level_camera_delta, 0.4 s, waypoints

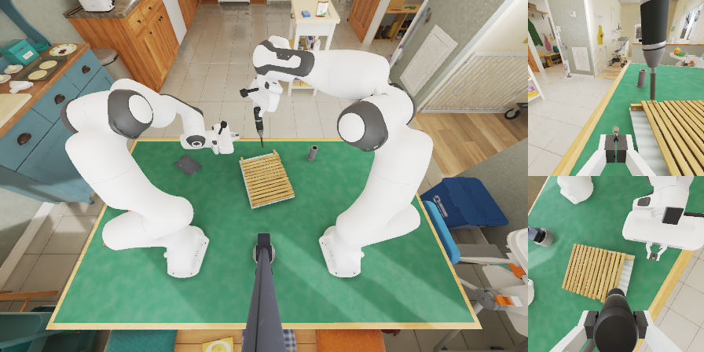R -29 561 672, -31 86 -40, -49 22 84, 36. L -152 739 681, 96 13 26, 26 0 -97, 2. Head 0 60. Camera 1656, 0 87 50, 100 0 0

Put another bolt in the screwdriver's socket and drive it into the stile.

R424442508514500508490 L500500500500500500499 E500500
